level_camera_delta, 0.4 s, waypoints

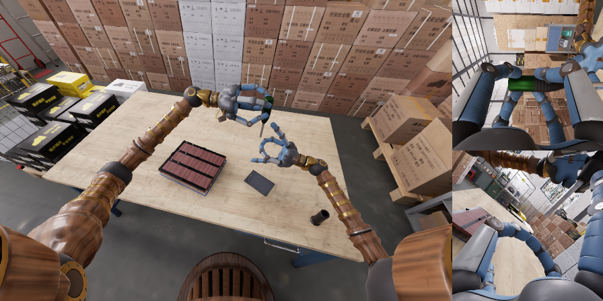R 159 575 514, -92 -19 34, 34 0 94, 0, tips 0 -8 162, 135 0 166, 0 8 161, -134 0 166. L 149 366 516, 98 1 -21, -16 70 -70, 39, tips 0 31 176, 30 2 177, -1 -28 176, -28 -2 176. Base. Head 0 50. Camera 835, 0 77 64, 100 0 0

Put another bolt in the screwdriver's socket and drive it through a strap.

R500500500500500500501i500500500m500499500r500500500 L510528495500501500485t497479488i468481479m519530480r530519481 B500500500 E499501
